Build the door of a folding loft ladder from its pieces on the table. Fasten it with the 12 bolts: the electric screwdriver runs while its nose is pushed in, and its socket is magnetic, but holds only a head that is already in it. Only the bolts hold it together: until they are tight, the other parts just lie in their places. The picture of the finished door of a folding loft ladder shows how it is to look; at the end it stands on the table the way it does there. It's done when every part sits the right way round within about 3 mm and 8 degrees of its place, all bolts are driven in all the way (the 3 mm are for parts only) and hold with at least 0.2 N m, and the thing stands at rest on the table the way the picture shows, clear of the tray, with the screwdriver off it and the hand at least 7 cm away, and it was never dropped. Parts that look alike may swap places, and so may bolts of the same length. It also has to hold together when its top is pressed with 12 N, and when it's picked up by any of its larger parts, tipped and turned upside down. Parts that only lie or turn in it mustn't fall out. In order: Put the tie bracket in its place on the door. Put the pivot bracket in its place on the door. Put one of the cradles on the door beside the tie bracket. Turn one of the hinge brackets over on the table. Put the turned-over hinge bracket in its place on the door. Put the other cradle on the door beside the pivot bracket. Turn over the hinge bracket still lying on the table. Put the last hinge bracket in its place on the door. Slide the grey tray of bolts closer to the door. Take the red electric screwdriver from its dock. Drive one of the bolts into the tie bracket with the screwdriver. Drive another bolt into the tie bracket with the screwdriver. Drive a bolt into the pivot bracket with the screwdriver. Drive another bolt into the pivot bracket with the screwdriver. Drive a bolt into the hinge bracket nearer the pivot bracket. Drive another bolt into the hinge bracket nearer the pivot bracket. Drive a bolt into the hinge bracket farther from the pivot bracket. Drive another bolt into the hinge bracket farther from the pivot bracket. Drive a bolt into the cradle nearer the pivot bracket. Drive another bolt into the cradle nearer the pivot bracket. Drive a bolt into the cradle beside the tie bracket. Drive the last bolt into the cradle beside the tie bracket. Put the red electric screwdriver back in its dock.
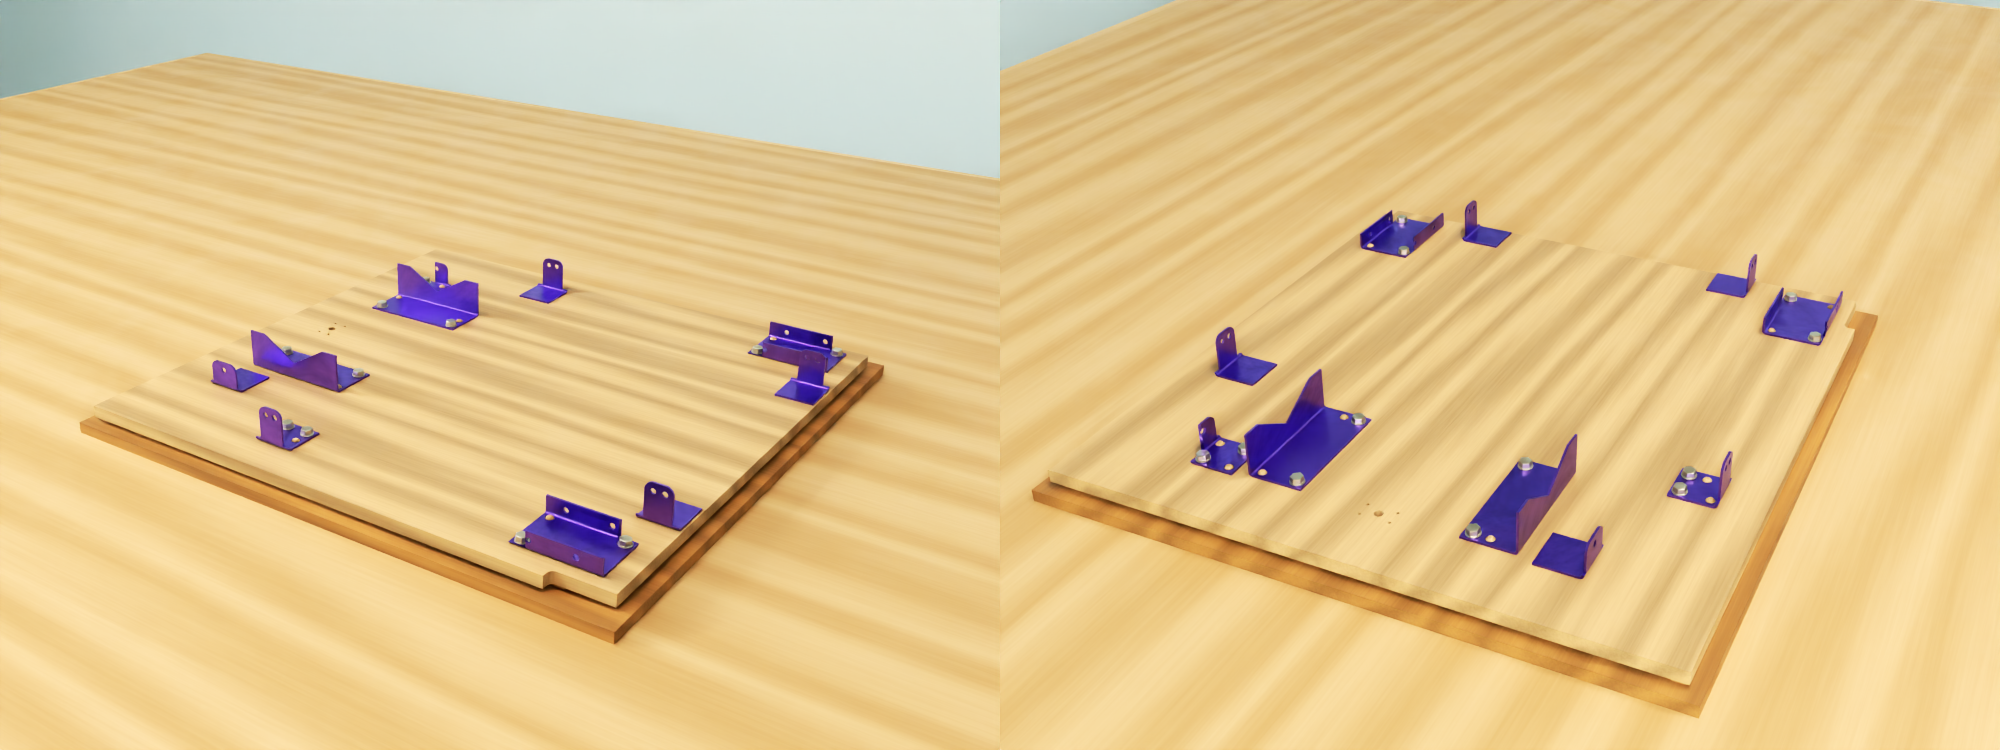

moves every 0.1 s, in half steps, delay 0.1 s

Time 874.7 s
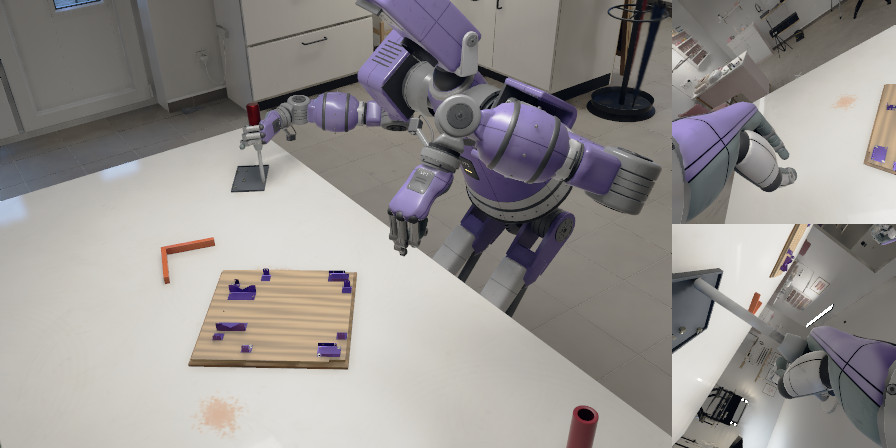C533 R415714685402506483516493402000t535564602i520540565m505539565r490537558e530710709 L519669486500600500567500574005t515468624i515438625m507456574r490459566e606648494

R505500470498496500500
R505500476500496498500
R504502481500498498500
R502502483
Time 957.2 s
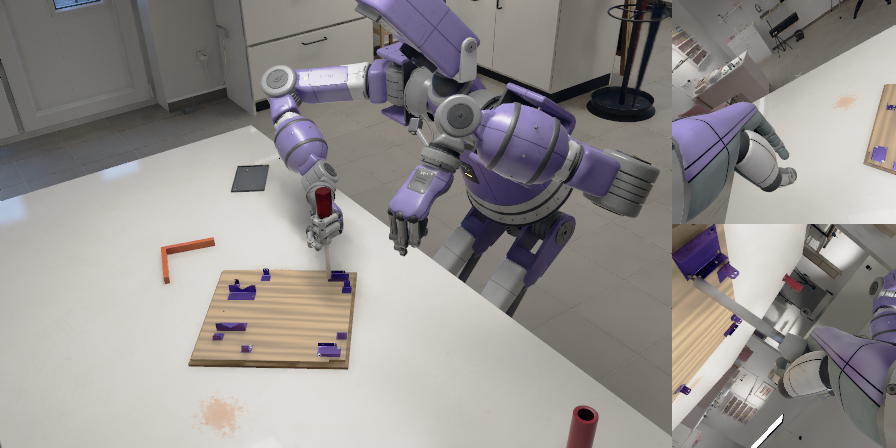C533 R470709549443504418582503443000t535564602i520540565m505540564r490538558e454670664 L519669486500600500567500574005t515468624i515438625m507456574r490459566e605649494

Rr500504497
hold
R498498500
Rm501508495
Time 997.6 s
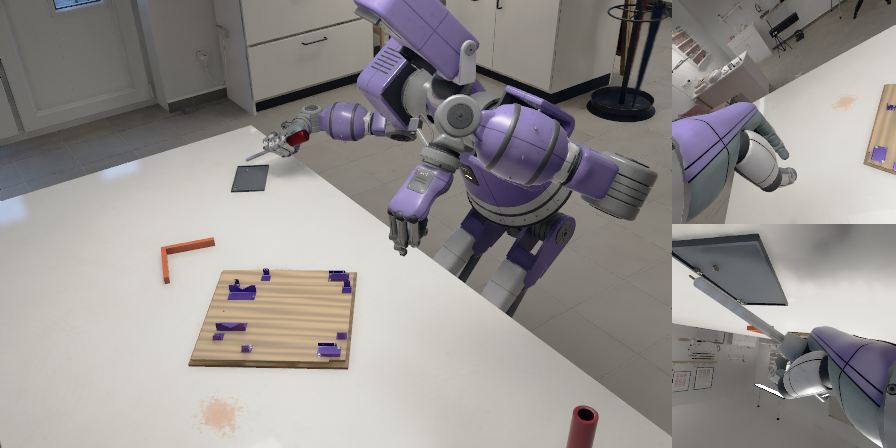C533 R436715688440444442507568427000t535564602i520540565m506540564r490537558e533717706 L519669486500600500567500574005t515468624i515438625m507456574r490459566e605650493

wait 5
Rr499504496
hold
hold
hold
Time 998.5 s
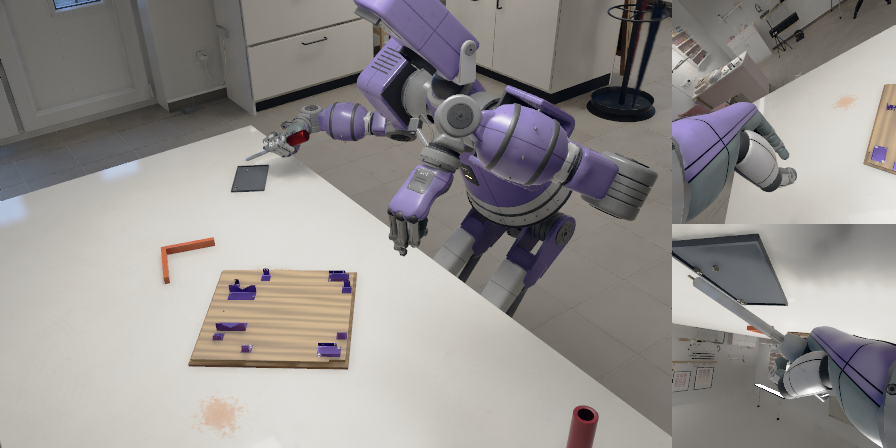C533 R436715688440444442507568427000t535564602i520540565m505540564r490538558e533717706 L519669486500600500567500574005t515468624i515438625m507456574r490459566e605650493

hold
Rm501507494
hold
hold
R496494491500498498500
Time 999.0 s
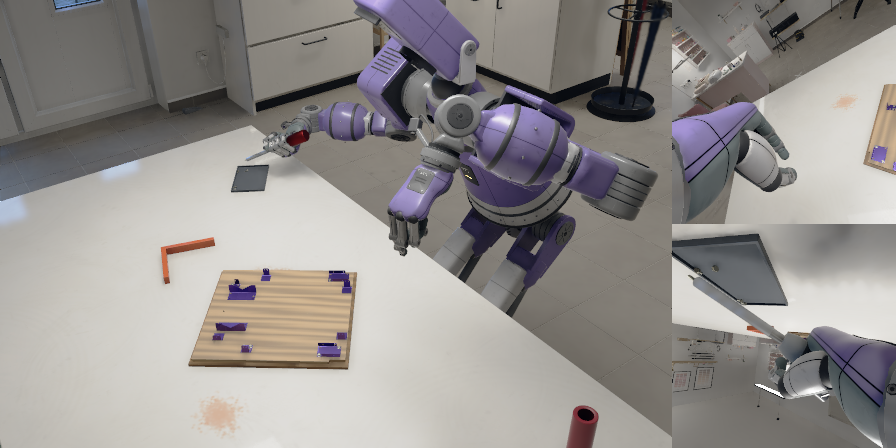C533 R436715688440444442507568427000t535564602i520540565m506539564r490537558e533717706 L519669486500600500567500574005t515468624i515438625m507456574r490459566e605650493

R491488478499498496500m500508495
R486478458498494492500r500504497
R486468442497492488500
R490462420496490484500
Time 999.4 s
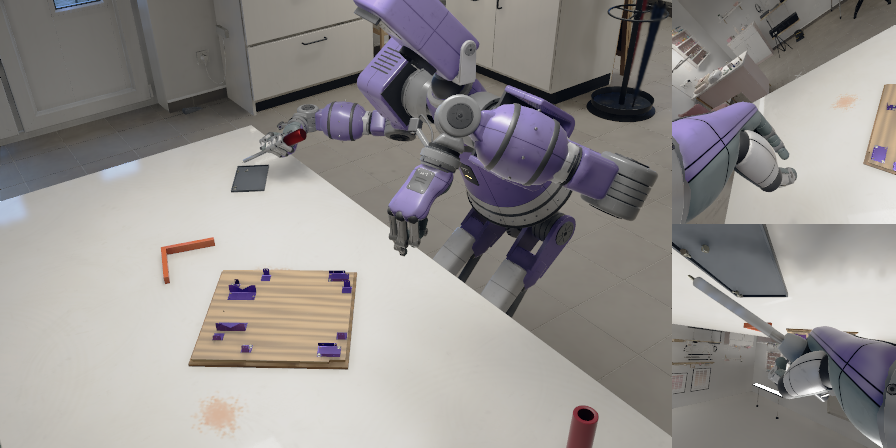C533 R434712681440445441512567426000t535564602i520540565m506540564r490537558e532717706 L519669486500600500567500574005t515468624i515438625m507456574r490459566e605650493

R492460403495488481500
R497460398495486479500
R502460395495484477500
R508464393495484477500m499508495
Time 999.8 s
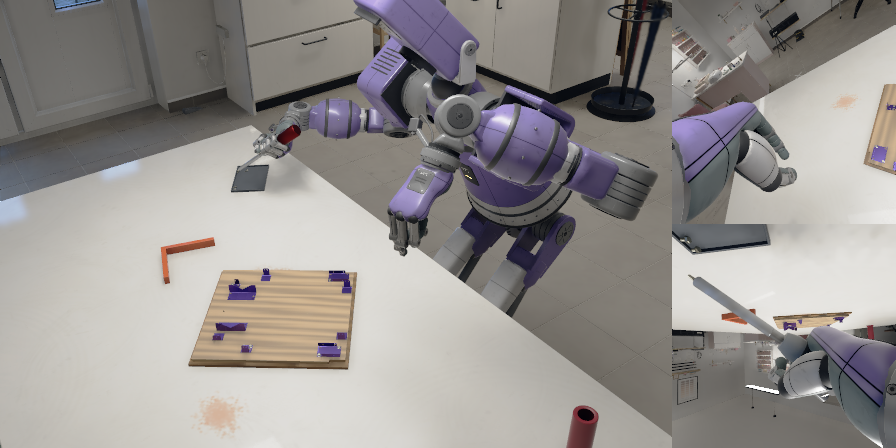C533 R433704661439451438527561426000t535564602i520540565m506540564r490538558e531715708 L519669486500600500567500574005t515468624i515438625m507456574r490459566e605650493

R514468394497484476500
R518470393497482476500
R520474393498482474500
R523478394498482474500
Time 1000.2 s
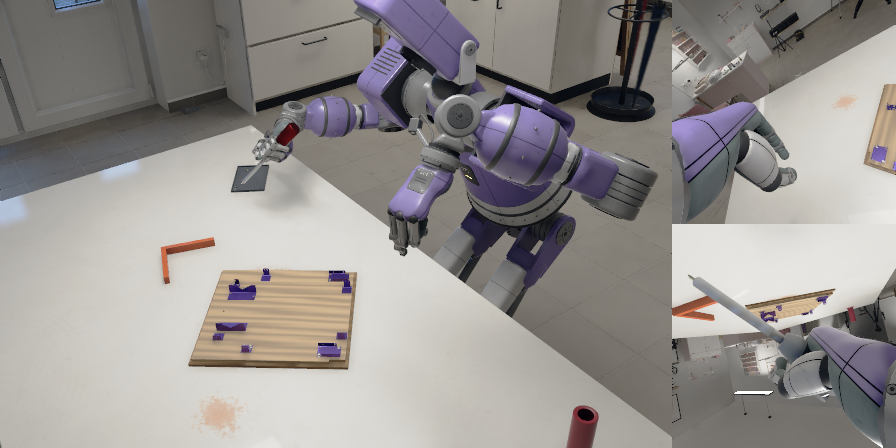C533 R436698639439459432545552428000t535564602i520540565m505540564r490538558e526712710 L519669486500600500567500574005t515468624i515438625m507456574r490459566e605650493

R525480396498484476500m500508495
R527484395500484475500
R529486395500482475500
R535488393500482473500
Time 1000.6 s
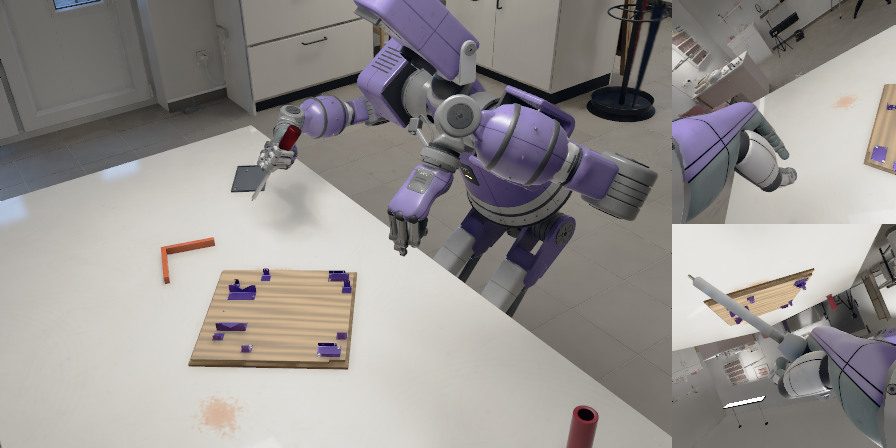C533 R441694616441469426562542433000t535564602i520540565m505540564r490538558e515707712 L519669486500600500567500574005t515468624i515438625m507456574r490459566e605650493

R538490399502482475500
R543494402505482476500r499504497
R547496403505484476500
R549500402504484474500
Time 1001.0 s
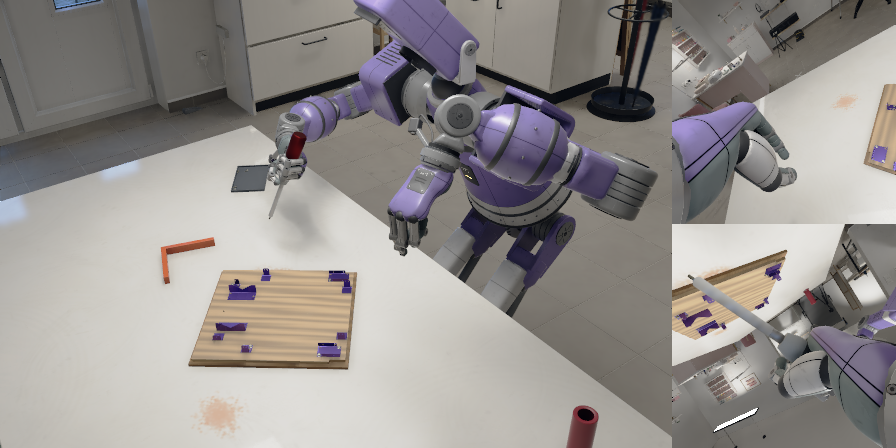C533 R450693594446479419576530442000t535564602i520540565m505540564r490538558e499700711 L519669486500600500567500574005t515468624i515438625m507456574r490459566e605650493

R548506407505484476500e425492452
R551508410505484478500m501508495
R557510411505484478500e438514434
R564512413507484478500
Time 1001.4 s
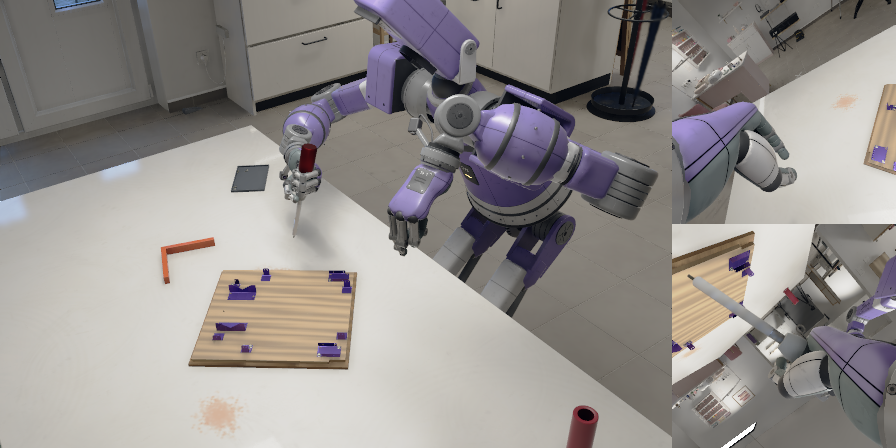C533 R461695574452488413585518451000t535564602i520540565m506540564r490538558e483697701 L519669486500600500567500574005t515468624i515438625m507456574r490459566e605650493

R568516421507484478500
R568518431508486482500r500504497
R566522438507486484500
R553522455505490487500
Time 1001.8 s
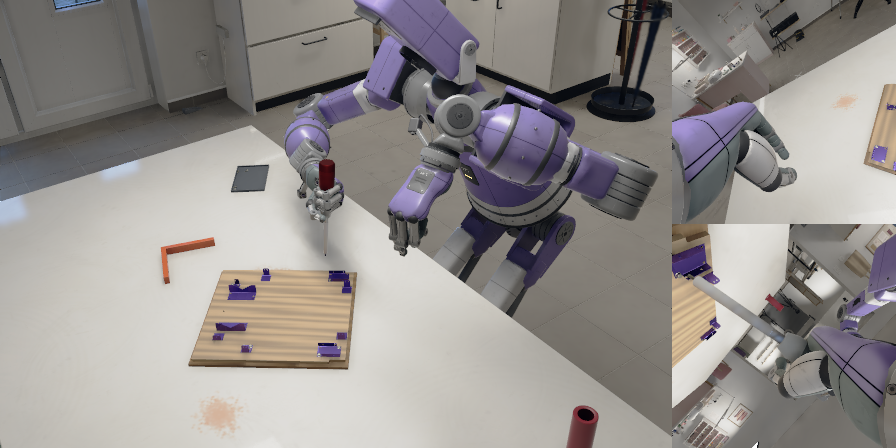C533 R475699558460498408592507460000t535564602i520540565m506540564r490538558e472699687 L519669486500600500567500574005t515468624i515438625m507456574r490459566e605650493

R543526472506492490500
R527524485505494495500m499508495
R517522492
R507518496
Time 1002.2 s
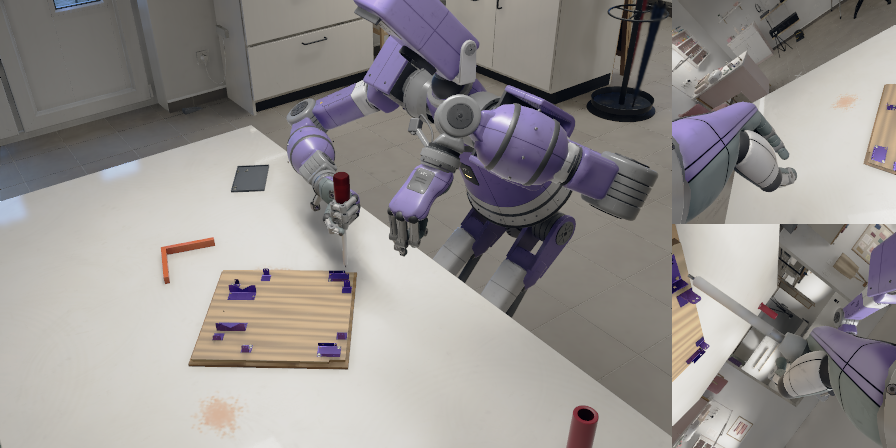C533 R484704553465502406594502465000t535564602i520540565m505540564r490538558e468699679 L519669486500600500567500574005t515468624i515438625m507456574r490459566e605650493

R501512498
hold
Ri501507494
hold
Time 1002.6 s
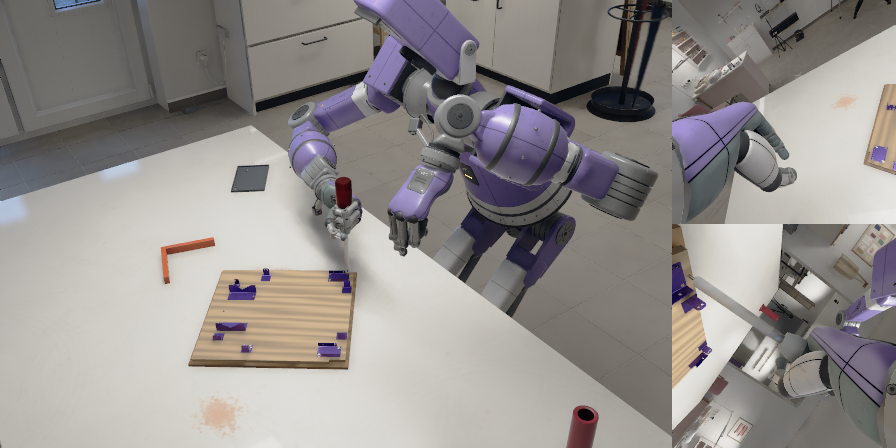C533 R484706552465502406594502465000t535564602i520540565m505540564r490538558e469702679 L519669486500600500567500574005t515468624i515438625m507456574r490459566e605650493

hold
hold
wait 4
Rm501508495r500503496
hold
